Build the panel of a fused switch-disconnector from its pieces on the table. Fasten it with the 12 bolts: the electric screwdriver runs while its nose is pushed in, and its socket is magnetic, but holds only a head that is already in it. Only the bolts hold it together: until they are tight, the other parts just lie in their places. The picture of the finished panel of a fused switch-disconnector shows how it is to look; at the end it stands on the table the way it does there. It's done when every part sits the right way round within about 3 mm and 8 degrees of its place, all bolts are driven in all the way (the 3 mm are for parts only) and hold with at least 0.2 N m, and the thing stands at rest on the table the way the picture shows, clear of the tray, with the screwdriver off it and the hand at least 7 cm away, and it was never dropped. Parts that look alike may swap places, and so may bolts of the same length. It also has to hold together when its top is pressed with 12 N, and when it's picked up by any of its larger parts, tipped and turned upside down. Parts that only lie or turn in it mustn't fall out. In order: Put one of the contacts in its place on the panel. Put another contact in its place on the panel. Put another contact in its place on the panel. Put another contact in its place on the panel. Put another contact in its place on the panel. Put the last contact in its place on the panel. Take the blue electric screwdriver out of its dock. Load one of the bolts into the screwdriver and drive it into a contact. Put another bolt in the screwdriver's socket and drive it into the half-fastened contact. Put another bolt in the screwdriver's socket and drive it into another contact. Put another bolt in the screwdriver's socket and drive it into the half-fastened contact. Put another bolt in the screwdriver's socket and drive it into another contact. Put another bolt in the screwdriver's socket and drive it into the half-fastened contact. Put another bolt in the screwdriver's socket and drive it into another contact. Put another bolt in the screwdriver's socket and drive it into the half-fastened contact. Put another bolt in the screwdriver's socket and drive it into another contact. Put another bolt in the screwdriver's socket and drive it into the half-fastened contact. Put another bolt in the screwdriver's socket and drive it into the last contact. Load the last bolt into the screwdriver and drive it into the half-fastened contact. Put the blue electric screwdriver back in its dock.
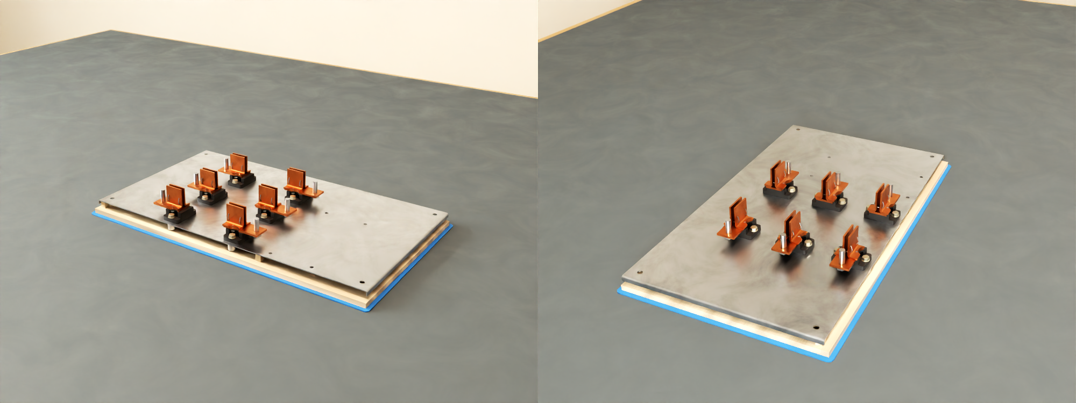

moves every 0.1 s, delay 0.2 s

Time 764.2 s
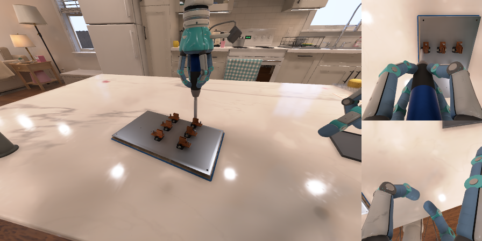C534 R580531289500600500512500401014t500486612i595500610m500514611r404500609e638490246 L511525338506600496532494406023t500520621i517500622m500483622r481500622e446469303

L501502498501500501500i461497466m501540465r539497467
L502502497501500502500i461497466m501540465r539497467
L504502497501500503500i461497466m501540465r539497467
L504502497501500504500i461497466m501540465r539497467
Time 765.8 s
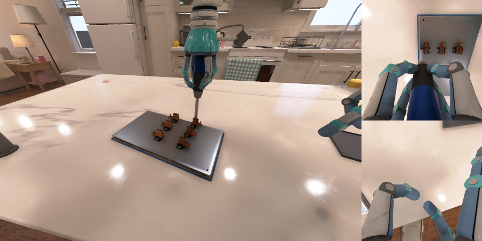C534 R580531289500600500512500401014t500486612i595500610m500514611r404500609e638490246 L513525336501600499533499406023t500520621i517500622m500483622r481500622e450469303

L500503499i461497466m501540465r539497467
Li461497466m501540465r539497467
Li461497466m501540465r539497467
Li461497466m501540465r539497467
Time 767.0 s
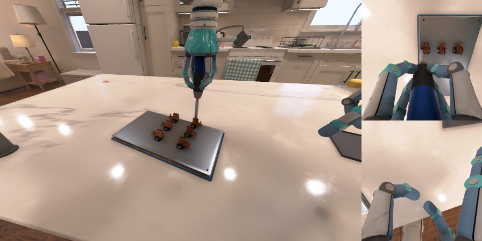C534 R580531289500600500512500401014t500486612i595500610m500514611r404500609e638490246 L513526336501600499533499406023t500520621i517500622m500483622r481500622e450469303

Li461497466m501540465r539497467
Li461497466m501540465r539497467
Li461497466m501540465r539497467
Li461497466m501540465r539497467
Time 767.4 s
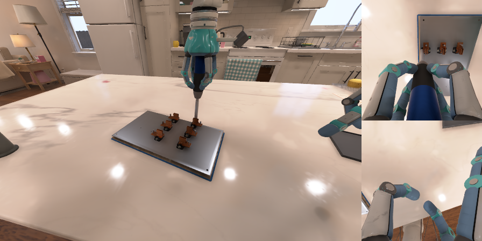C534 R580531289500600500512500401014t500486612i595500610m500514611r404500609e638490246 L513526336501600499533499406023t500520621i517500622m500483622r481500622e450469303

Li461497466m501540465r539497467
Li461497466m501540465r539497467
Li461497466m501540465r539497467
Li461497466m501540465r539497467
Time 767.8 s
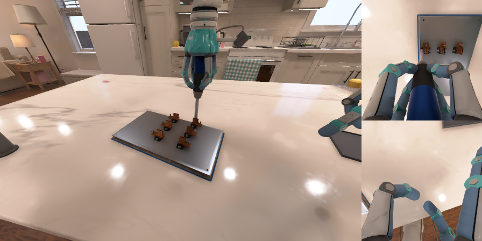C534 R580531289500600500512500401014t500486612i595500610m500514611r404500609e638490246 L513526336501600499533499406023t500520621i517500622m500483622r481500622e450469303

Li461497466m501540465r539497467
Li461497466m501540465r539497467
Li461497466m501540465r539497467
Li461497466m501540465r539497467
Li461497466m501540465r539497467
Li461497466m501540465r539497467
Li461497466m501540465r539497467
Li461497466m501540465r539497467
Li461497466m501540465r539497467
Li461497466m501540465r539497467
Li461497466m501540465r539497467
Li461497466m501540465r539496467
Li461497466m501540465r539496467
Li461497466m501540465r539496467
Li461497466m501540465r539496467
Li461497466m501540465r539496467
Li461497466m501540465r539496467
Li461497466m501540465r539496467
Li461497466m501540465r539496467
Li461497466m501540465r539496467
Li461497466m501540465r539496467
Li461497466m501540465r539496467
Li461497466m501540465r539496467
Li461497466m501540465r539496467
Li461497466m501540465r539496467
Li461497466m501540465r539496467
Li461497466m501540465r539496467
Li461497466m501540465r539496467
Li461497466m501540465r539496467
Li461497466m501540465r539496467
Li461497466m501540465r539496467
Li461497466m501540465r539496467
Li461496466m501540465r539496467
Li461496466m501540465r539496467
Li461496466m501540465r539496467
Lt500474483i461496466m501540465r539496467
Li461496466m501540465r539496467
Li461496466m501540465r539496467
Li461496465m501540464r539496467
Li461496465m501540464r539496467
Li461496466m501540465r539496467
Li461496466m501540465r539496467
Li461496465m501540464r539496467
Li461496465m501540464r539496467
Li461496465m501540464r539496467
Li461496466m501540465r539496467
Li461496466m501540465r539496467
Li461496465m501540464r539496467
Li461496465m501540464r539496467
Li461496465m501540464r539496467
Li461496465m501540464r539496467
Li461496465m501540464r539496467
Li461496465m501540464r539496467
Li461496465m501540464r539496467
Li461496465m501540464r539496467
Li461496465m501540464r539496467
Li461496465m501540464r539496467
Li461496465m501540464r539496467
Li461496466m501540464r539496467
Li461496466m501540464r539496467
Li461496465m501540464r539496467
Li461496465m501540464r539496467
Li461496465m501540464r539496467
Li461496466m501540464r539496467
Li461496466m501540464r539496467
Li461496465m501540464r539496467
Li461496465m501540464r539496467
L499501499i461496466m501540464r539496467
L499499499i461496466m501540464r539496467
L499495499i461496465m501540464r539496467
L499486499i461496465m501540464r539496467
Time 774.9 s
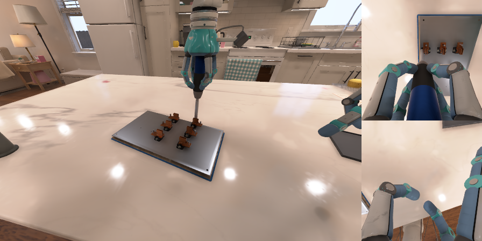C534 R580531289500600500512500401014t500486612i595500610m500514611r404500609e638490246 L513526336501600499533499406023t500520621i517500622m500483622r481500622e449469303

L496476499i460496465m501540464r539496467
L489469497i461496466m501540464r539496467
L480471495i461496466m501540464r539496467
L468477493i461496465m501540464r539496467
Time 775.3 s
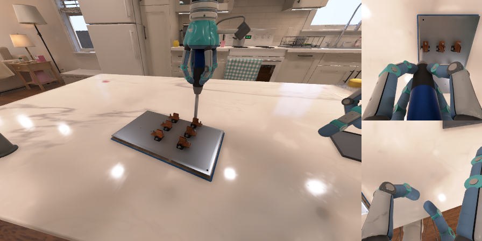C534 R580531289500600500512500401014t500486612i595500610m500514611r404500609e638490245 L512519336501600499533498406023t500520621i517500622m500483622r481500622e447464303

L459482491i460496465m501540464r539496467
L454485489i461496465m501540464r539496467
L453487488i461496465m501540464r539496467
L453488489i461496466m501540464r539496467
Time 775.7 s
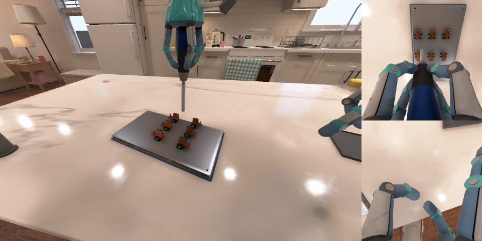C534 R580531289500600500512500401014t500486612i595500610m500514611r404500609e637490245 L497511333501600499533499406023t500520621i517500622m500483622r481500622e428460304

L452489489i461496466m501540464r539496467
L451490488i461496465m501540464r539496467
L451491488i460496465m501540464r539496467
L451490488i461496466m501540464r539496467
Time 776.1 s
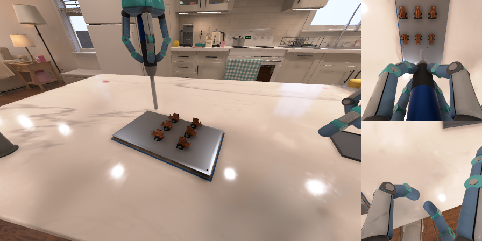C534 R580531289500600500512500401014t500486612i595500610m500514611r404500609e638490245 L477507329501600499533499406023t500520621i517500622m500483622r481500622e407459301

L451489489i461496466m501540464r539496467
L449489489i461496465m501540464r539496467
L447490488i460496465m501540464r539496467
L448489488i461496466m501540464r539496467
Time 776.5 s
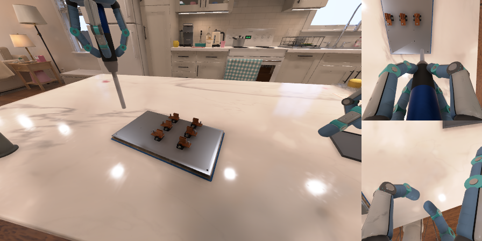C534 R580532289500600500512500401014t500486612i595500610m500514611r404500609e638490246 L455503324501600499533499406023t500520621i517500622m500483622r481500622e388457292

L450490489i461496466m501540464r539496467
L451490489i461496466m501540464r539496467
L451490489i460496466m501540464r539496467
L451490489i460496466m501540464r539496467
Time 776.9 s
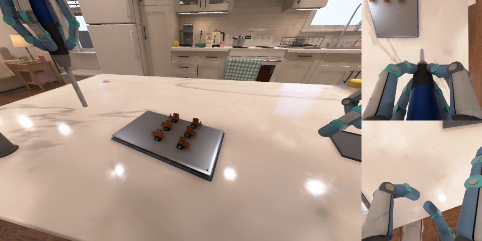C534 R580532289500600500512500401014t500486612i595500610m500514611r404500609e638490246 L430500319501600499533499406023t500520621i517500622m500483622r481500622e372454277

L451490489i460496465m501540464r539496467
L451490488i461496466m501540464r539496467
L451490488500500500500i461496466m501540464r539496467
L451489489i461496466m501540464r539496467
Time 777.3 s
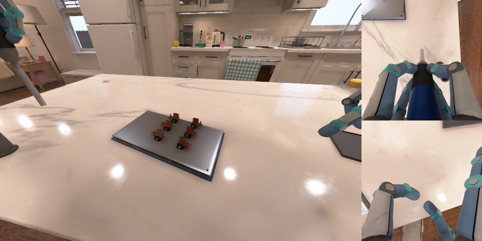C534 R580531289500600500512500401014t500486612i595500610m500514611r404500609e638490246 L412497316501600499533498405023t500520621i517500622m500483622r481500622e362451261

L453490490i461496466m501540464r539496467
L455491490i461496466m501540464r539496467
L458494491i461496466m501540464r539496467
L467499492i460496466m501540464r539496467
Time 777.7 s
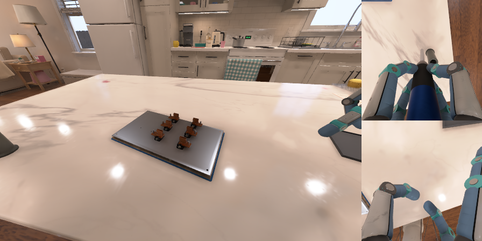C534 R580531289500600500512500401014t500486612i595500610m500514611r404500609e638490246 L391494311501600499533498405023t500520621i517500622m500483622r481500622e358447246

L479504494i460496466m501540464r539496467
L490506497i461496466m501540464r539496467
L497505499i461496466m501540464r539496467
Li461496466m501540464r539496467
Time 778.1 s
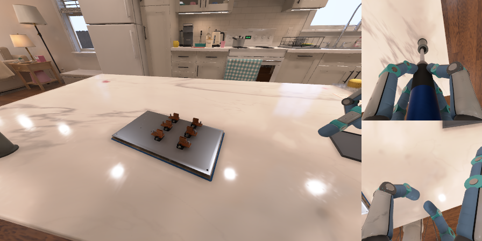C534 R580531289500600500512500401014t500486612i595500610m500514611r404500609e638490246 L379495309501600499533498405023t500520621i517500622m500483622r481500622e357445240

Li461496466m501540464r539496467
Li460496466m501540464r539496467
Li460496466m501540464r539496467
Li461496466m501540464r539496467
Li461496466m501540464r539496467
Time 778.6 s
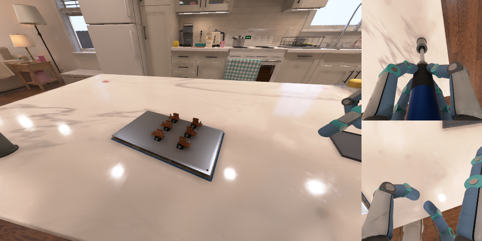C534 R580531289500600500512500401014t500486612i595500610m500514611r404500609e638490246 L378496309501600499533498405023t500520621i517500622m500483622r481500622e357445240

Li460496466m501540464r539496467
Li460496466m501540464r539496467
Li460496466m501540464r539496467
Li461496466m501540464r539496467
Li461496466m501540464r539496467
Li460496466m501540464r539496467
Li460496466m501540464r539496467
Li460496466m501540464r539496467
Li460496466m501540464r539496467
L500498499i460496466m501540464r539496467
L500500499i460496465m501540464r539496467
L499504499i460496465m501540464r539496467
L499511500i460496466m501540464r539496467
L499519500i461496466m501540464r539496467
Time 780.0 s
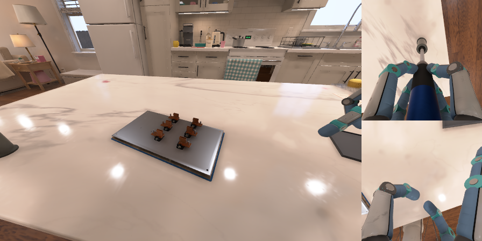C534 R580531289500600500512500401014t500486612i595500610m500514611r404500609e638490246 L378498309501600499533499405023t500520621i517500622m500483622r481500622e357445240

L499527500i460496465m501540464r539496467
L499531499i460496465m501540464r539496467
L500534498i460496465m501540464r539496467
L501533499i461496466m501540464r539496467
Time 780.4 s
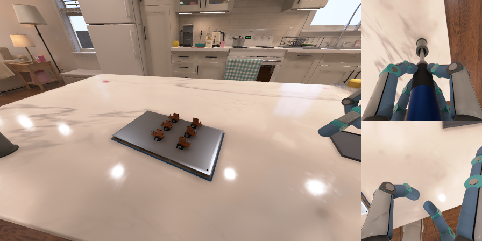C534 R580531289500600500512500401014t500486612i595500610m500514611r404500609e638490246 L378510309501600499533498406023t500520621i517500622m500483622r481500622e356447241

L500529499i460496465m501540464r539496467
L500525499i460496465m501540464r539496467
L500518499i460496465m501540464r539496467
L500511499i460496465m501540464r539496467
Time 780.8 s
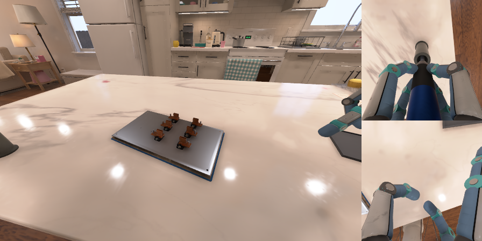C534 R580531289500600500512500401014t500486612i595500610m500514611r404500609e638490246 L378524309501600499533498406023t500520621i517500622m500483622r481500622e356450243

L500505500i460496465m501540464r539496467
L499502499i460496465m501540464r539496467
L499500499i460496465m501540464r539496467
Li460496465m501540464r539496467
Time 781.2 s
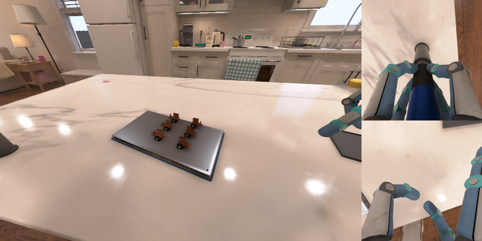C534 R580531289500600500512500401014t500486612i595500610m500514611r404500609e638490246 L378528309501600499533498406023t500520621i517500622m500483622r481500622e356452244

L500499499i460496465m501540464r539496467
Li460496465m501540464r539496467
Li460496465m501540464r539496467
Li460496465m501540464r539496467
Li460496465m501540464r539496467
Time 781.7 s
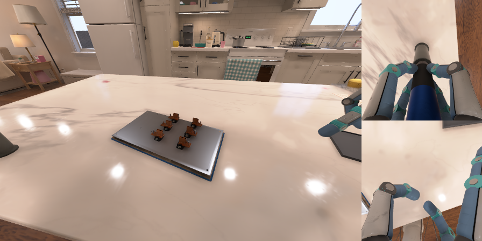C534 R580532289500600500512500401014t500486612i595500610m500514611r404500609e638490246 L378528309501600499533498406023t500520621i517500622m500483622r481500622e356452244

Li460496465m501540464r539496467
Li460496465m501540464r539496467
Li460496465m501540464r539496467
Li460496465m501540464r539496467
Li460496465m501540464r539496467
Lt500476485i463498470m501538469r536498472
Lt500489494i480498489m501520489r519498490
Lt500501500i500500501m500500501r500500501
Lt500502500i501500500m500499500r499500500
L500499499t500502500i502500500m500498500r498500500
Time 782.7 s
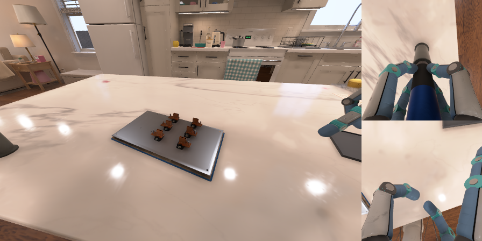C534 R580532289500600500512500401014t500486612i595500610m500514611r404500609e638490246 L378528309501600499533499406024t500520621i518500622m500483622r480500622e356452244

Lt500503500i503500499m500497499r497500499
Lt500511501i512500500m500487500r489500500
Lt500514501i519500500m500481500r484500500
L500499500i515500500m500485500r487500500
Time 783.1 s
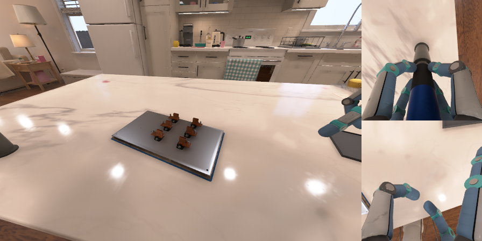C534 R580532289500600500512500401014t500486612i595500610m500514611r404500609e638490246 L378528309501600499533499406031t500524622i522500622m500479622r477500622e356452244

Li508500500m500492500r493500500
hold
Lt500501501r499500501
hold
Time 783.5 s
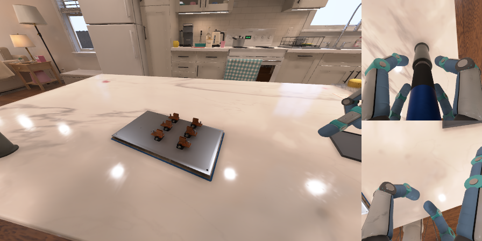C534 R580532289500600500512500401014t500486612i595500610m500514611r404500609e638490246 L378528309501600499533498406060t500537623i537500623m500463623r463500623e356452244

hold
L500498499
L500494499
L499488499
L499479500
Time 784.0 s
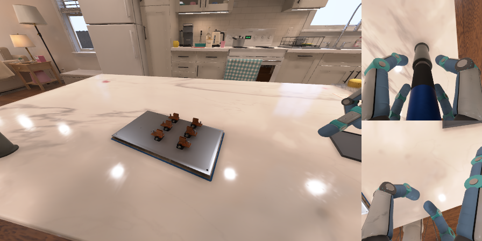C534 R580532289500600500512500401014t500486612i595500610m500514611r404500609e638490246 L378527309501600499533498406061t500538623i537500623m500463623r462500623e356452244

L500471500
L500466499
L500464499
L500465499
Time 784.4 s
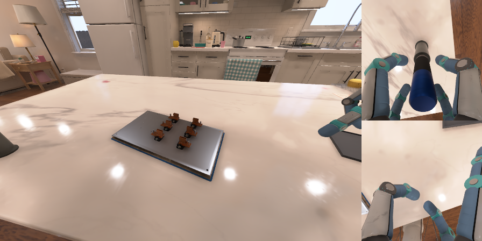C534 R580531289500600500512500401014t500486612i595500610m500514611r404500609e638490246 L378517309501600499533499405061t500538623i537500623m500463623r462500623e356448242

L501468500
L501475500
L500483500
L499490500
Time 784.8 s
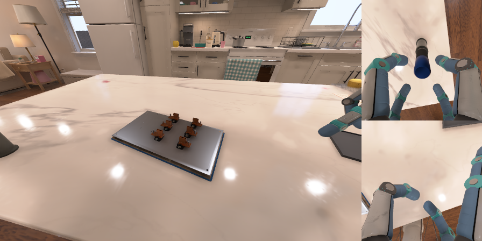C534 R580532289500600500512500401014t500486612i595500610m500514611r404500609e638490246 L378503309501600499533499405061t500538623i537500623m500463623r462500623e356446240

hold
hold
hold
hold
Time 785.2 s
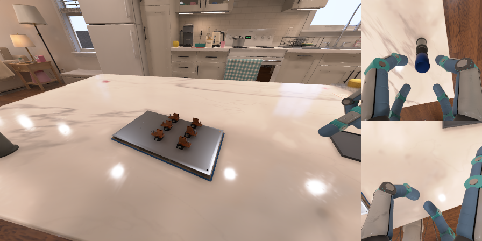C534 R580531289500600500512500401014t500486612i595500610m500514611r404500609e638490246 L378502309501600499533499405061t500538623i537500623m500463623r462500623e356446240

hold
hold
hold
hold
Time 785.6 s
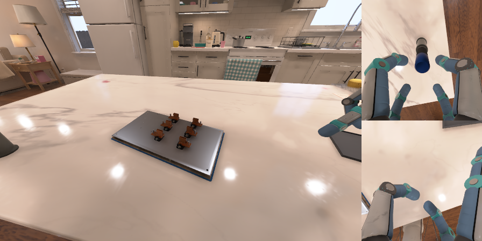C534 R580531289500600500512500401014t500486612i595500610m500514611r404500609e638490246 L378502309501600499533499406061t500538623i537500623m500463623r462500623e356446240

hold
hold
hold
hold
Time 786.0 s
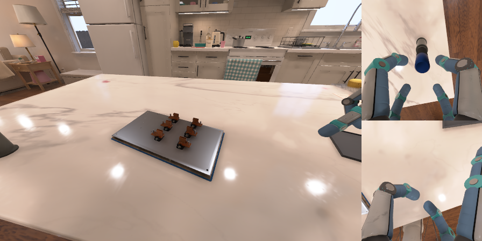C534 R580531289500600500512500401014t500486612i595500610m500514611r404500609e638490246 L378502309501600499533498406061t500538623i537500623m500463623r462500623e356446240

done
